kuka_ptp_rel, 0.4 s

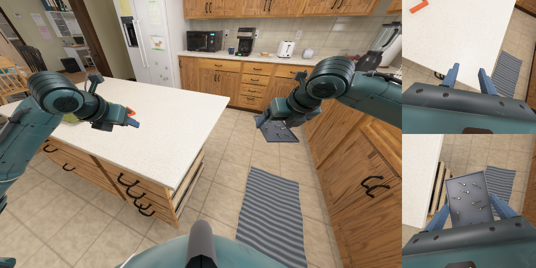R joints 89 60 -72 118 72 -89 -123, 490 -249 259, 50 -1 -87, -1 -100 1, 96. L joints 50 50 -26 125 55 -98 -144, 491 246 262, 64 -11 -76, -17 -98 -1, 45. Torso joints 340. Base. Head 0 39. Camera 116 -1 520, 78 0 -63, 0 -100 0

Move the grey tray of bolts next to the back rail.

R: PTP_REL {A1 0.00, A2 -0.06, A3 -0.02, A4 -0.05, A5 -0.02, A6 -0.01, A7 0.00}
R: GRIP(85.7)
L: PTP_REL {A1 -0.03, A2 0.01, A3 0.01, A4 -0.05, A5 0.00, A6 0.05, A7 -0.04}
SET_base({forward 1.9, left 8.4, turn_left -0.13})
